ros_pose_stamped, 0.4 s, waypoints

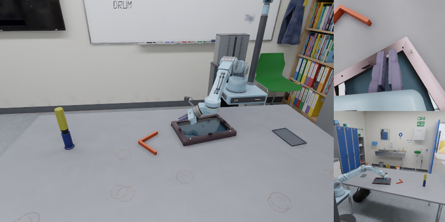R 576 -568 831, -16 -85 -51, -98 18 2, 6. Base. Camera 1537 -765 1414, -87 11 -48, 12 99 0
pose: {position: {x: 0.5758, y: -0.5677, z: 0.8307}, orientation: {x: 0.562, y: -0.662, z: 0.311, w: 0.388}}
gripper: {position: 0.0058}
base: {forward: 0.0000, left: 0.0000, turn_left: 0.000}

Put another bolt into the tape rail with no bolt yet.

pose: {position: {x: 0.5724, y: -0.5888, z: 0.8158}, orientation: {x: 0.562, y: -0.661, z: 0.312, w: 0.388}}
gripper: {position: 0.0001}
